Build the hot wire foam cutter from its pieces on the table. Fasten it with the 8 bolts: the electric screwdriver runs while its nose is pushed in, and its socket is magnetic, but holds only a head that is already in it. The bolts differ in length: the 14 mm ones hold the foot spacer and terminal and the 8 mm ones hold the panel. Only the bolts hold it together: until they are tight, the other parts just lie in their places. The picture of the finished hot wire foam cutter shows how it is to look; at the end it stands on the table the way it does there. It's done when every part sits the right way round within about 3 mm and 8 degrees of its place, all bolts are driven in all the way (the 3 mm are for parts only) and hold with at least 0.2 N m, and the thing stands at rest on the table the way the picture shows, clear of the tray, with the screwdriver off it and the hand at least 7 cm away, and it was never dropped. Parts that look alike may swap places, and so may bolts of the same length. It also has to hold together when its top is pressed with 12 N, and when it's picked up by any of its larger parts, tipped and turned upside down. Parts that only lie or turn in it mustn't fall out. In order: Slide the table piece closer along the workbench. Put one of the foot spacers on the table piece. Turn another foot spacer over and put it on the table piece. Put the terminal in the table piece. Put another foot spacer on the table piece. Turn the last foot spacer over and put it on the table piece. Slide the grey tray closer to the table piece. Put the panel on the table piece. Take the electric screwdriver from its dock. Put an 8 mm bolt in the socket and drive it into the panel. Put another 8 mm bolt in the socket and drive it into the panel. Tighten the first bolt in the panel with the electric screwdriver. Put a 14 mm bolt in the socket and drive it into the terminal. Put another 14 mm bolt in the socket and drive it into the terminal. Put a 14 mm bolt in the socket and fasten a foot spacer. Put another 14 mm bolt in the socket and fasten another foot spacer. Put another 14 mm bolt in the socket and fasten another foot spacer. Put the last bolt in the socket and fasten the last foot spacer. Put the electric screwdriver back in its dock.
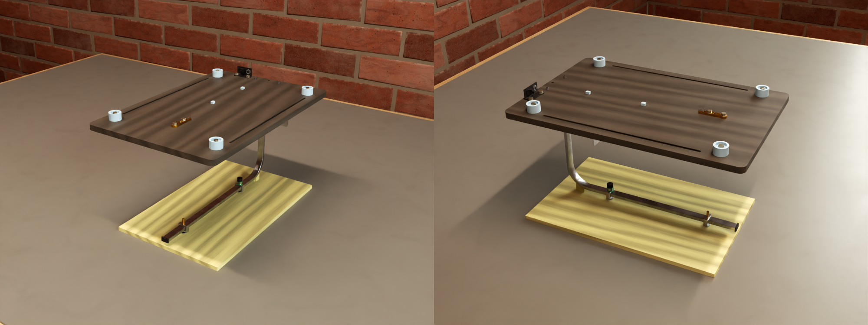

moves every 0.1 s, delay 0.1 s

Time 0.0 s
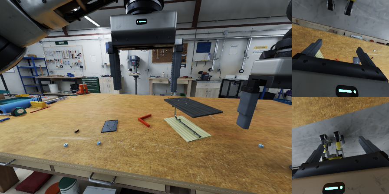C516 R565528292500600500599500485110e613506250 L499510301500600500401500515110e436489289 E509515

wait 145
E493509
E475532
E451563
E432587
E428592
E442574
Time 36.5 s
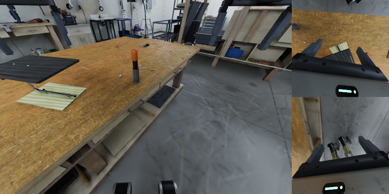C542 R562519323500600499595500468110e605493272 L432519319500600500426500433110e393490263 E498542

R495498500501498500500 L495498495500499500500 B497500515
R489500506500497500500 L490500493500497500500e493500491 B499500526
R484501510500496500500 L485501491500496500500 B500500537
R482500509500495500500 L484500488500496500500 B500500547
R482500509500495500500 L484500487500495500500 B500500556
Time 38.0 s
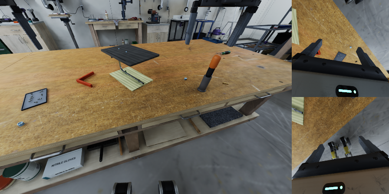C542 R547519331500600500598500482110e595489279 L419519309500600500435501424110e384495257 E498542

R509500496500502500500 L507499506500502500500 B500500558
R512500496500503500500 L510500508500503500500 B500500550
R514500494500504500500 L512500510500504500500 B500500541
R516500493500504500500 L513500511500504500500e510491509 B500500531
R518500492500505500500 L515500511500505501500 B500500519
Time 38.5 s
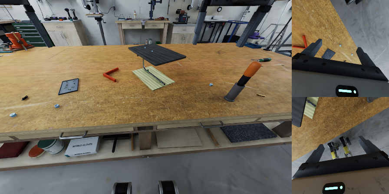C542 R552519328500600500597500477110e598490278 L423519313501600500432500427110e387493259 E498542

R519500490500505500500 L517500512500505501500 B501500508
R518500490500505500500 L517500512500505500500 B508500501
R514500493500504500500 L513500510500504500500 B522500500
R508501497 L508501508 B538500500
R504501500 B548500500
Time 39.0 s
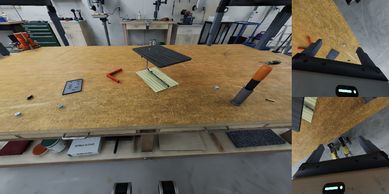C542 R561519324500600501595500469110e604493272 L431519318500600500426500433110e392490261 E498542

R502501500 L501501503 B549500500
B541500500
B527500500
hold
hold
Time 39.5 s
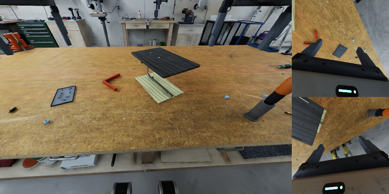C542 R562520323500600500595500469110e605493272 L432519319500600500426499433110e393489263 E498542

hold
hold
R500500501
hold
hold
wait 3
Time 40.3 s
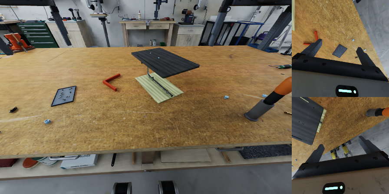C542 R562519323500600500595500469110e605493273 L432519319500600500426500433110e393489264 E498542

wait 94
R500501500 L500501500
Re503496500 Le497496500
Re505492500 Le495492500
Re506490499 Le495490499
Re506491499 Le495490499
Re506489500 Le495489499
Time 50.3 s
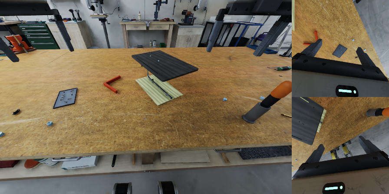C542 R561524323500600500595500469110e606495273 L431524319500600500426500433110e391491264 E498542

Re506488500 Le494488500
Re506488500 Le494487500
Re505488500 Le495487500
Re504488499 Le496488500
L500500500e497490500
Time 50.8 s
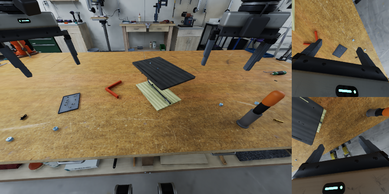C542 R562535323500600500595500469110e609499273 L432534319500600500426500433110e388495264 E498542

R500499500 Le497491500
L500499500
hold
hold
hold
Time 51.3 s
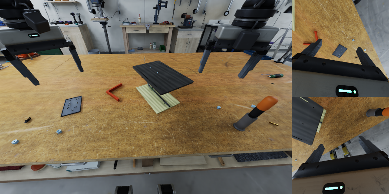C542 R562540323500600500595500469110e611501273 L432540319500600500426500433110e387497264 E498542

hold
hold
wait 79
R502503501500501500460 L504502501499497498460
R507509503500503500460 L512505502498490493460
R513517507500505500460 L523510504496482488460
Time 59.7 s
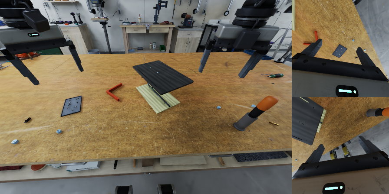C542 R562540323500600500595500469099e611501273 L432540319501600499427500432101e387497264 E498542

R520525511500508500462 L534515507492472482462
R525532513500511500500 L542518509488466478500
R527536514500512500500 L545518509484464476500e502511512
R527536514500512500500 L546518509481465476500
R528535515500512500500 L546517510477466477500
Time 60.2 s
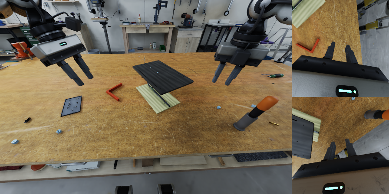C542 R572554329500600500589500454033e615508271 L450548323535593491471502404033e388502269 E498542

R528536515500512500500 L546517510474468478500
R528536514500512500500 L546517510471470478500
R528536514501512500500e502510501 L545517510468473478500e508523519
R528536514501512499500 L544516510466475479500
R528535514500512499500 L544515511464479480500
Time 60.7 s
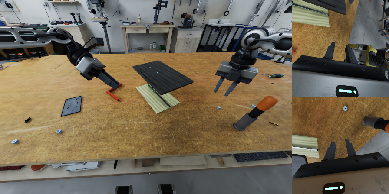C542 R587574337500600500576500436033e617516271 L475557328575564483518455413033e391512279 E498542

R528535514500512500500 L544514511462482480500
R527535514501512500500 L543514511460486480500
R527534513501511500500 L541514510460489481500
R523530512500510500500 L536513508464493483500e526538517
R517522509500508500500 L527509507472496487500
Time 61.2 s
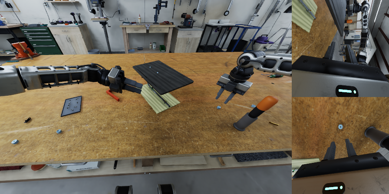C542 R602592344500600500560500420033e616522275 L497564333596519480513405471033e402532291 E498542

R510513506501505500500 L517505505482498491500
R505505502 L508503502492499496500
hold
hold
R500500500
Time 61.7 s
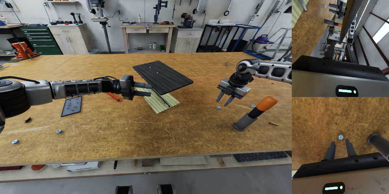C542 R607599347500600500554500416033e615525277 L506568336598500480500400500033e409541294 E498542

hold
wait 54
L502500499
L506499498
L511499498
L515499497
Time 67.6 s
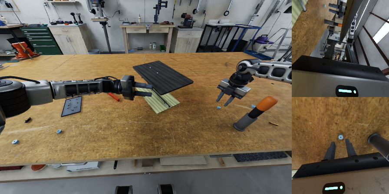C542 R607599347500600500554500416033e615525277 L507568335598500481500400500033e409541295 E498542

L517500497
L517500497
L514500498
L511500498
L506500499
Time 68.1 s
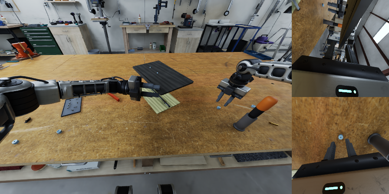C542 R607599347500600500554500416033e615525277 L515567334598500480500400500033e413542296 E498542

hold
hold
L500500499500500500466
hold
L500500500
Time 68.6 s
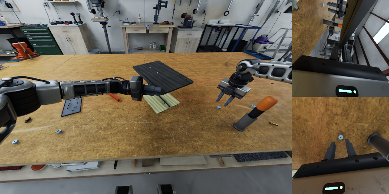C542 R607599347500600500554500416033e615525277 L516567333598500481500400500007e414542297 E498542

hold
L500500500500500500500
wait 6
L500500498
L500500494
L501500488
L501500482e491497497
Re499499501 L501500477
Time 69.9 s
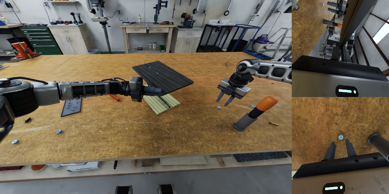C542 R607599347500600500554500416033e615525277 L516567331598500482500400500008e412543296 E498542

L501500473
L501500469
L501500467
L501500465
L501500463
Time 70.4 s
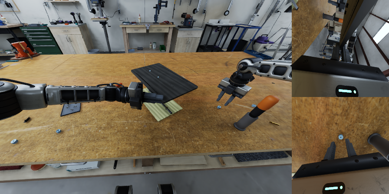C542 R607598347500600500554500416033e615524277 L517566318598500482500400500008e405541292 E498542

L501500463
L502500464
L502501465e492502493
L501501467
L500501470
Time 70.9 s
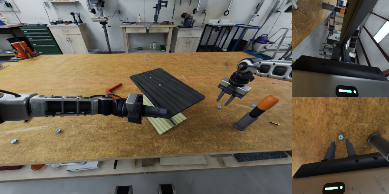C542 R607598346500600500554500416033e615524277 L517567300598500482500400500008e399544287 E498542

L501501473
L501500477
L501500481
L501500488
L501500492
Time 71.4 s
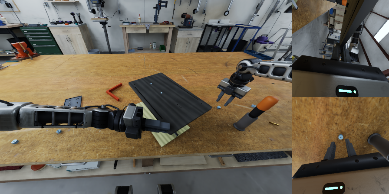C542 R607599347500600500554500416033e615524277 L518567288598500482500400500008e396547284 E498542

hold
hold
hold
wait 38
L500500499500501500526
hold
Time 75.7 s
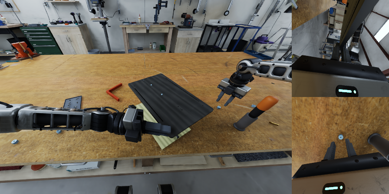C542 R607599347500600500554500416033e615524277 L518567286598500481500400500008e395548283 E498542

L500501500
hold
hold
L496500501
L490500502
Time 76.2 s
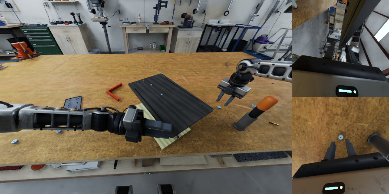C542 R607599347500600500554500416033e615524277 L518567286598500480500400500034e395548284 E498542

L482500504
L476500505500500501500
L469503506501501504500
L464506506502502508500
L458511508503504513500e483462484
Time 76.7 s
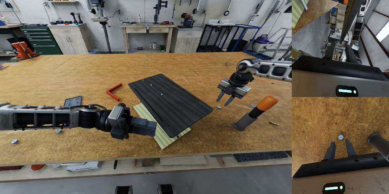C542 R607599347500600500554500416033e615524277 L505568288598504480504400499034e388542278 E498542

Re500501501 L452515508503505518500
L449517508504506521500
L449518508504506522503e488476480
Re500500500 L449515509505506522500e489485480
L448518509505506522495e490496481
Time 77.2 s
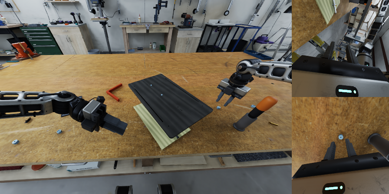C542 R607600347500600500554500416033e615525277 L479577292589538473536407490037e380526268 E498542

L447519510504506522500e492501484
L446517510504506522500
L446517510504506522500
L447517510504507522500e498498494
L446517510504507523500
